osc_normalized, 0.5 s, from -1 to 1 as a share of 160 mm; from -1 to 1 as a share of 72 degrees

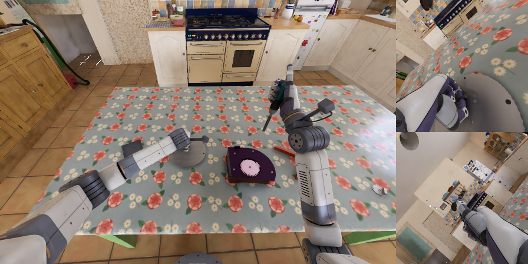R 600 -223 1131, 65 75 13, 73 -66 17, 0, tips 68 94 79, 22 40 70, 5 35 66, -11 33 64, -27 36 66. L 616 60 759, 4 0 -100, -100 -4 -4, 0, tips 18 -38 105, 19 -57 107, 7 -45 63, -10 -43 56, -22 -42 51. Base. Camera 130 0 1389, 68 0 -73, 0 -100 0

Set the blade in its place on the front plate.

[0.000, 0.000, 0.000, 0.000, 0.000, 0.000, 1.00, 0.000, 0.000, 0.000, 0.000, 0.000, 0.000, 0.000, 0.000, 0.000, 0.000, 0.000, 0.000, 0.000, 0.000, 0.000, -0.003, -0.013, 0.254, 0.000, 0.000, 0.000, 1.00, 0.000, 0.000, 0.000, 0.000, 0.004, -0.006, 0.000, 0.000, 0.000, 0.000, 0.000, 0.000, 0.000, 0.000, 0.000, 0.000, 0.000, 0.000]
